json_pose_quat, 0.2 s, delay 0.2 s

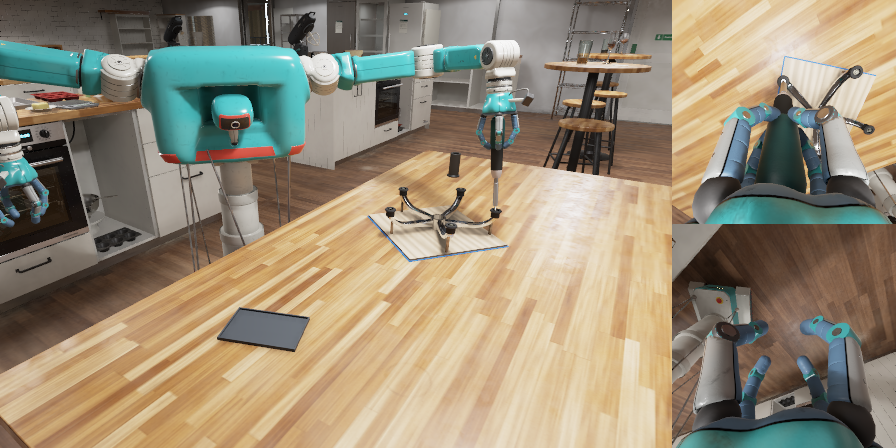R 346 -466 150, -1 0 -100, -63 -78 1, 50, tips 0 -31 123, 32 0 123, 0 32 123, -32 0 123. L 428 637 250, 18 3 -98, 82 -56 13, 23, tips 0 15 122, 14 0 121, 0 -21 122, -21 0 122. Base. Camera 1349 -53 512, -88 25 -41, 27 96 0
{"right": {"position": [0.346, -0.466, 0.150], "rotation": [0.003, 0.943, -0.333, -0.003], "gripper": 0.050, "thumb": [0.000, -0.031, 0.123], "index": [0.032, 0.000, 0.123], "middle": [0.000, 0.032, 0.123], "ring": [-0.032, 0.000, 0.123]}, "left": {"position": [0.428, 0.637, 0.250], "rotation": [0.027, 0.878, 0.469, 0.087], "gripper": 0.023, "thumb": [0.000, 0.015, 0.122], "index": [0.014, 0.000, 0.121], "middle": [0.000, -0.021, 0.122], "ring": [-0.021, 0.000, 0.122]}, "base": [0.000, 0.000, 0.000]}

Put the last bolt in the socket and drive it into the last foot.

{"right": {"index": [0.031, 0.000, 0.123], "middle": [0.000, 0.031, 0.123], "ring": [-0.031, 0.000, 0.123]}, "left": {"position": [0.432, 0.640, 0.251], "rotation": [0.028, 0.879, 0.470, 0.068], "gripper": 0.008, "thumb": [0.000, 0.001, 0.114], "index": [-0.010, -0.009, 0.106], "middle": [-0.001, 0.011, 0.100], "ring": [0.009, -0.009, 0.103]}}
